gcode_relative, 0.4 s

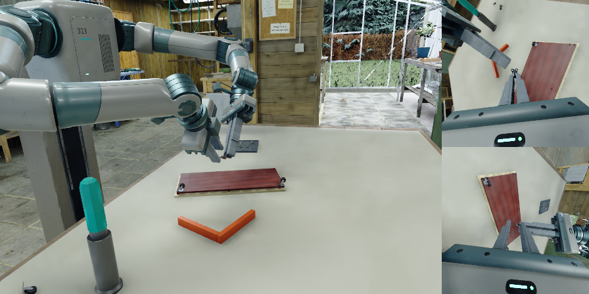R 594 -147 885, 0 71 -71, 1 71 71, 27. L 614 -93 868, 0 -70 -71, -71 50 -50, 7. Base. Camera 882 -897 1156, -33 89 -30, 94 33 -5

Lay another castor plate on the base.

T1 G91 G1 X-34.2 Y-72.1 Z-2.5 A-10.4 B3.0 C-5.8 S26.6
T2 G91 G1 X52.0 Y53.5 Z-7.6 A18.5 B-4.2 C-9.0 S0.4
